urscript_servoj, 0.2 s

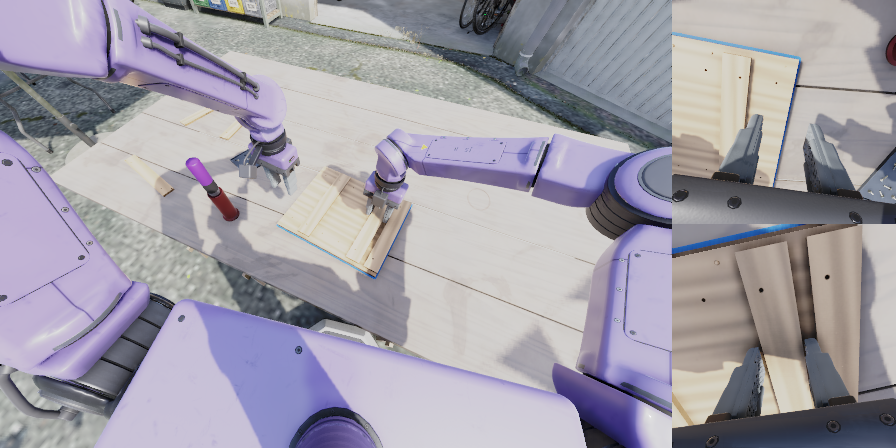R joints 109 16 61 92 90 80 60, 481 -23 792, -6 1 -100, -30 -96 0, 41. L joints 161 6 6 116 5 -54 8, 448 227 886, 0 -1 -100, 30 95 -1, 41. Torso joints 625. Base. Camera 116 15 1324, 49 11 -86, 22 -97 0
servoj([1.9089, 0.2819, 1.0631, 1.6002, 1.5742, 1.3984, 1.0411]) # right
rq_move(144) # right
servoj([2.8178, 0.1055, 0.1024, 2.0257, 0.0827, -0.9438, 0.1312]) # left
rq_move(144) # left
set_torso([0.625])
set_base([0.000, 0.000, 0.0000])

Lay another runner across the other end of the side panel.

servoj([1.9504, 0.2910, 1.0803, 1.6068, 1.5926, 1.4411, 1.0172]) # right
set_base([0.000, 0.000, 0.0005])
